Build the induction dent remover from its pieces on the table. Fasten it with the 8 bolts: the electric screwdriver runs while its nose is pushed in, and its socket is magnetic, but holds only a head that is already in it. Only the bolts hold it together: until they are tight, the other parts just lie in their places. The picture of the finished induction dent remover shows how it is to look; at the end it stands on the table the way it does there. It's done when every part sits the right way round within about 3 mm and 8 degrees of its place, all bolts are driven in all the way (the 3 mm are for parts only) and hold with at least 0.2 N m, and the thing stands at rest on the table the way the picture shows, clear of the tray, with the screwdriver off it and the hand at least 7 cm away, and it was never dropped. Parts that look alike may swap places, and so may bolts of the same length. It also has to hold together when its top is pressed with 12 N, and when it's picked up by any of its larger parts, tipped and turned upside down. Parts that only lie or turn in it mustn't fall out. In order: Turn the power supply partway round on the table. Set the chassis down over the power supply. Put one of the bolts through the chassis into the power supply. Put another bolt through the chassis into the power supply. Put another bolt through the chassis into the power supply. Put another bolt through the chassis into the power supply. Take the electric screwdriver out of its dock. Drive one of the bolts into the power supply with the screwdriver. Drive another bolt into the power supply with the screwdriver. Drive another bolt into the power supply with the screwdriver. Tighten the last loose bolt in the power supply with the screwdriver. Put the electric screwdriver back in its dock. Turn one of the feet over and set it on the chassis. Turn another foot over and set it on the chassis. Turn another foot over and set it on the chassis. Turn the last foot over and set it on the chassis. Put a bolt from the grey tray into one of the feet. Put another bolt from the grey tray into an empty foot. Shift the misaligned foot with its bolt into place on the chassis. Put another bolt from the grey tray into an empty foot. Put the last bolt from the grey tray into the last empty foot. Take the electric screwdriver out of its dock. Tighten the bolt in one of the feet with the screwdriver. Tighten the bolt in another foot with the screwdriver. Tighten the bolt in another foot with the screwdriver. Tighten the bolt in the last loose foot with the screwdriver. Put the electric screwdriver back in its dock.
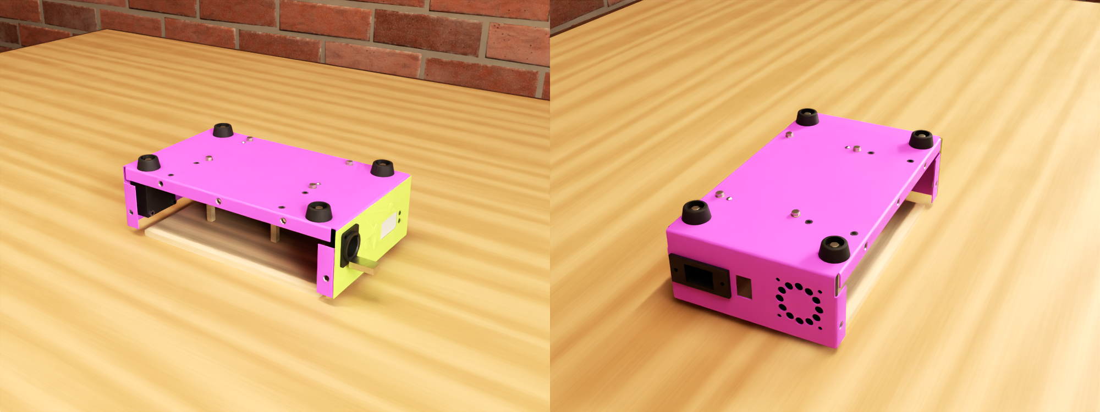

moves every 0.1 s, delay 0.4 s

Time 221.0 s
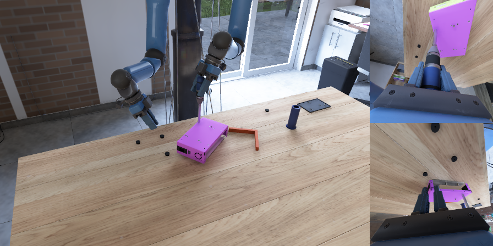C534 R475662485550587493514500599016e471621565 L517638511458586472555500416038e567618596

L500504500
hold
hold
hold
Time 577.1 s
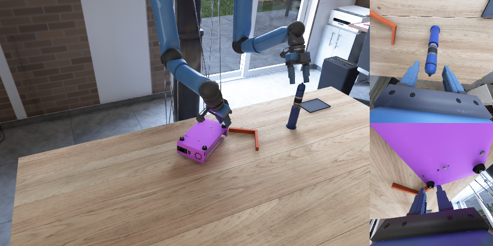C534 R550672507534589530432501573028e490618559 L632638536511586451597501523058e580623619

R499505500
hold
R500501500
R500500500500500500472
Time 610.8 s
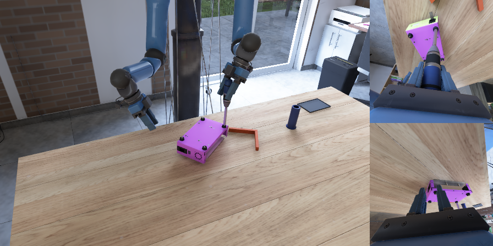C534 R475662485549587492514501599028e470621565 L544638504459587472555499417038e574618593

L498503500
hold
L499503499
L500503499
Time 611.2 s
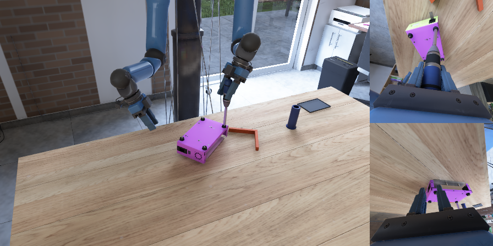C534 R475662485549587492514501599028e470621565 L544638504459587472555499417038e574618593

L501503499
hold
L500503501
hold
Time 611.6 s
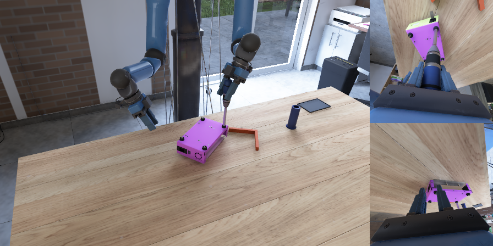C534 R474662485549587492514501599028e470621565 L544638504459587473555500416038e574617593

L500503501
L500504501
hold
hold
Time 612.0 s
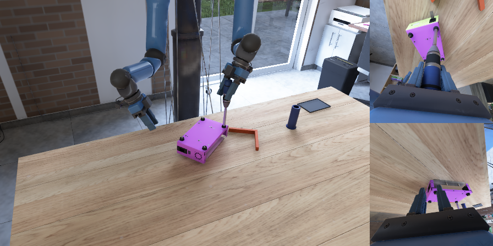C534 R475662485549587492514501599028e470621565 L544638504458586472555500417038e574618593

hold
L500504500
hold
hold
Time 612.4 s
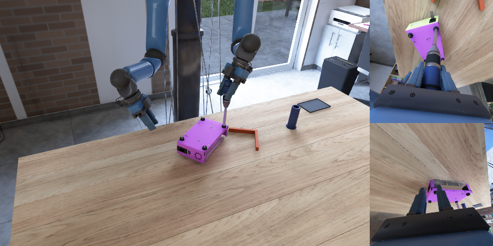C534 R474662485549587492514501599028e470621565 L544638504458586472555500417038e574618593

hold
hold
hold
L500504501
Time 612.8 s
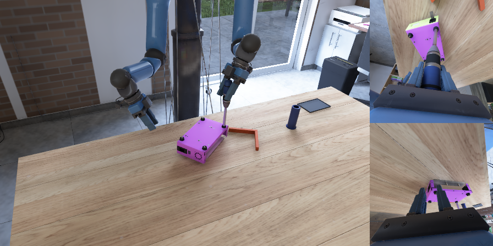C534 R475662485549587492514501599028e470621565 L544638504458587472555500417038e574618593

hold
L500504501
L500505500
hold
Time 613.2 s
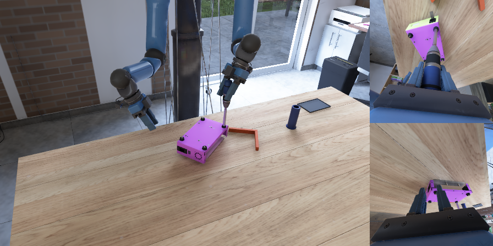C534 R475662485549587492514501599028e470621565 L544638504458586472555500417038e574618593

hold
L500505501
hold
hold
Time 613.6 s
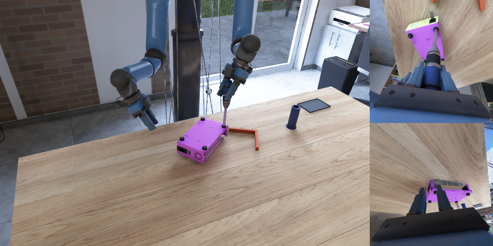C534 R475662485549587492514501599028e470621565 L544639504458587472555500416038e574618593

L500505500
hold
hold
hold
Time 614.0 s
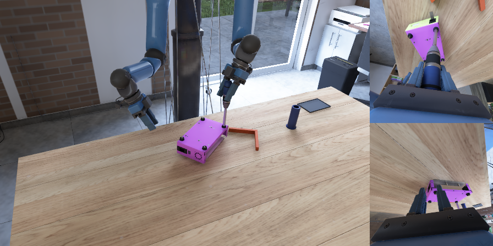C534 R474662485549587492514501599028e470621565 L544639504458586472555499416038e574618594

hold
L500505501
hold
hold
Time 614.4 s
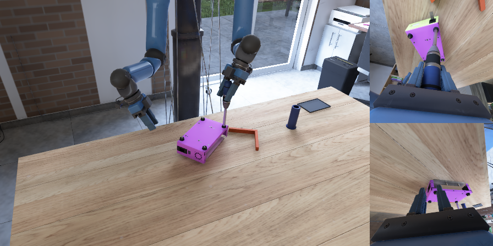C534 R474662485549587492514501599028e470621565 L544639504458587472555500416038e574618593

L500505500
hold
hold
hold
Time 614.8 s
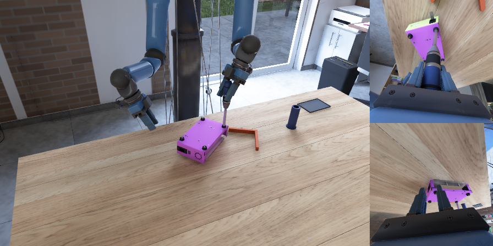C534 R474662485549587492514501599028e470621565 L544639504458586472555500417037e574618594

L500506501
hold
L500505500
hold
hold
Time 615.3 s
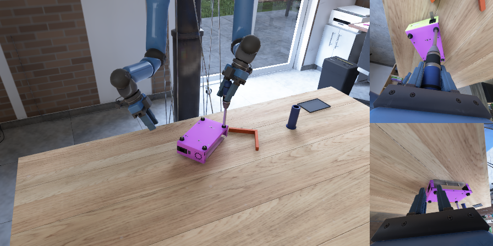C534 R474662485549587492514501599028e470621565 L544639504458586472555500417038e574618594

hold
hold
hold
hold
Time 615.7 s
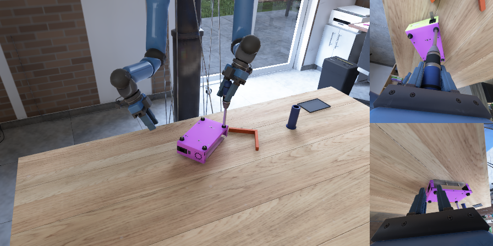C534 R474662485549587492514501599028e470621565 L544639504458587472555500416038e574618593

hold
hold
hold
hold
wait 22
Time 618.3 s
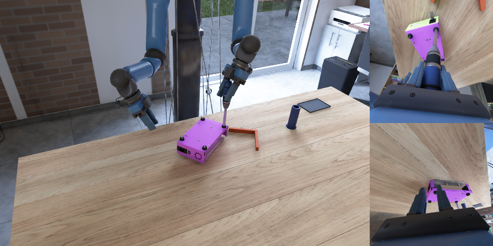C534 R474662485549587492514501599028e470621565 L544639504458587472555500417037e574618593

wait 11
L500503500
L500501500
L500496500
L500490501
L500485501
L500481501
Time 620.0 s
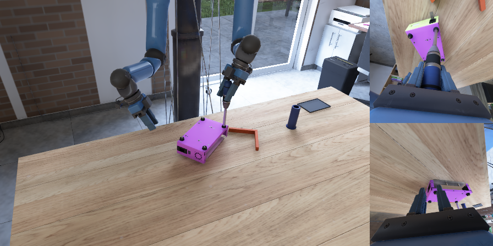C534 R474662485549587492514501599028e470621565 L544639504458587472555500416037e574618593

L497483503
L494486505
L484490510
L472494517
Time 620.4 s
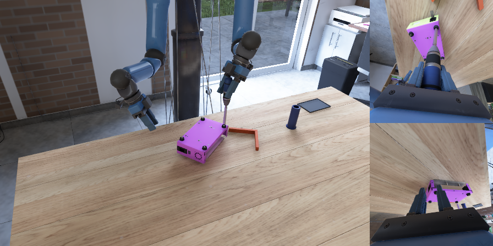C534 R475662485549587492514501599028e470621565 L544633504458587472555500417037e574617591

L465498522
L463500525
L469503522
L477506516
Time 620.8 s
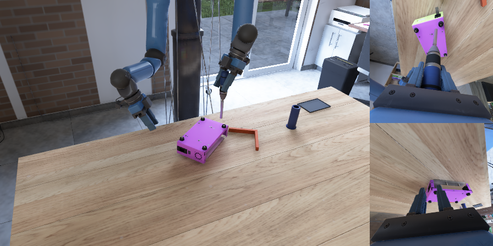C534 R475662485549587492514501599028e470621565 L536629508458587472555500417037e572617593

L487506509501500500500
L496505503
hold
hold
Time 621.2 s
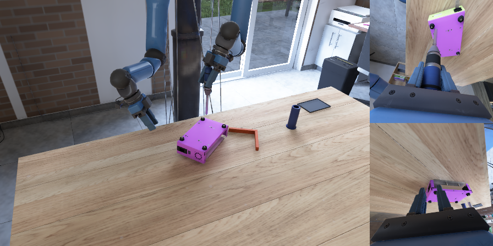C534 R474662485549587492514501599028e470621565 L522631517458587472555500417037e569619599

hold
hold
hold
hold
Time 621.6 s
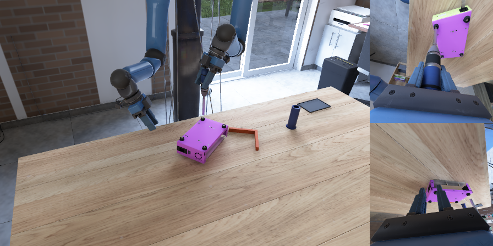C534 R475662485549587492514501599028e470621565 L521633518458587473555500417037e568619600

L500500500
hold
hold
hold
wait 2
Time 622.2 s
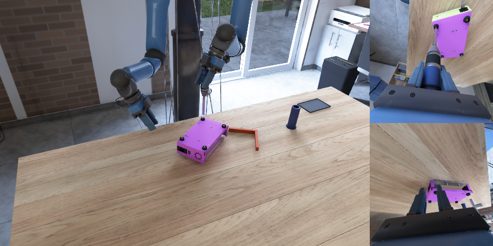C534 R475662485549587492514501599028e470621565 L521633518458587473555500417037e568619600

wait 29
L500501501
L500503501
L499505501
L499506500
L500505500
L501503500
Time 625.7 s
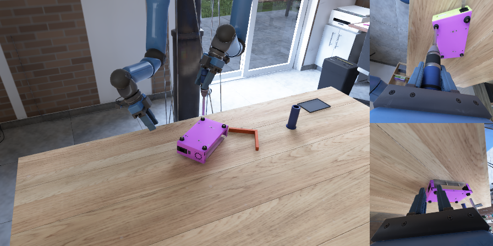C534 R475662485549587492514501599028e470621565 L521633518459587473555500417037e569619600

L501501500
L500501500
hold
L500500499
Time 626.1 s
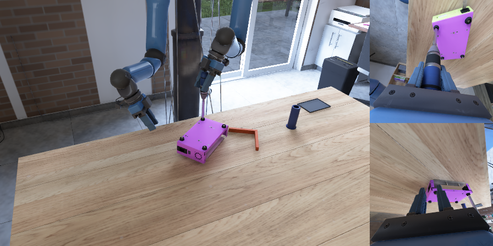C534 R475662485549587492514501599028e470621565 L521636518459587473555500417037e569620601

L500500498
L500500498
L501500498
L502500499
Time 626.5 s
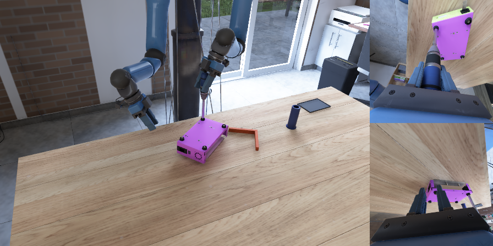C534 R475662485549587492514501599028e470621565 L521637518459587473555500417037e569620601

L501500502
L500500503
hold
hold
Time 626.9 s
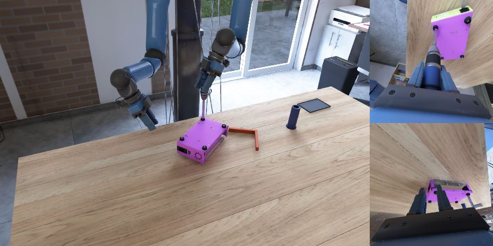C534 R475662485549587492514501599028e470621565 L521637517458587473555500417037e569620601

hold
hold
hold
hold
hold
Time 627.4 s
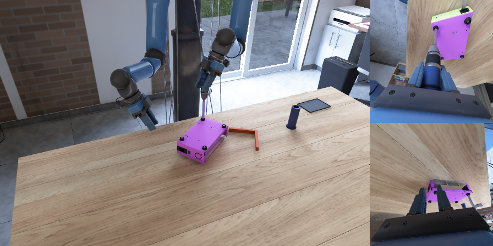C534 R475662485549587492514501599028e470621565 L521637517458587473555500417037e569620601

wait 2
L500500501500500500500
L504501501499500503500
L509501501499500506500
L509503495503500506500
L504505489508500502500
L495506488508500496500
L488506491505500491500
L485504498499500489500
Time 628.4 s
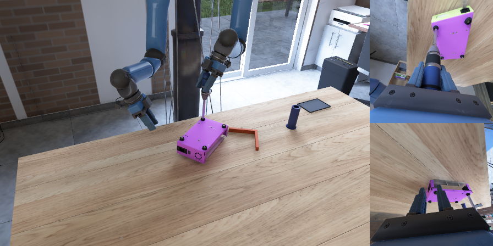C534 R474662485549587492514501599028e470621565 L523637518454584472555502416037e571620603

L485502507494501489500
L491501514490501493500
L498501517488500499500
L507500516489501504500
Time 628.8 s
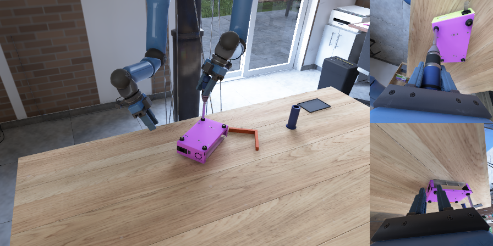C534 R475662485549587492515501599028e471621565 L522638514457588481555509417038e568618594

L513499512493501509500
L516499505498500511500
L515500498503500510500
L508502491508500505500
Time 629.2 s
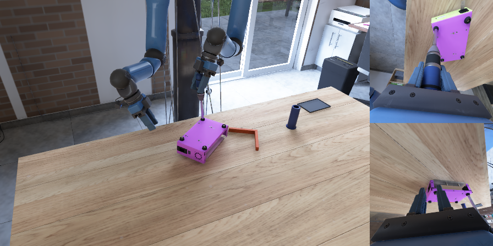C534 R474662485549587492514501599028e470621565 L517638519467590470555492417038e567620601

L500503488510500499500
L494502492507500495500
L492502498502500494500
L494502501500500496500
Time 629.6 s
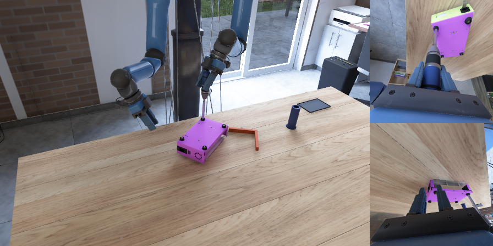C534 R475662485549587492514501599028e470621565 L523637521453581465555495417038e573622611

hold
L500501500500500500500
hold
hold
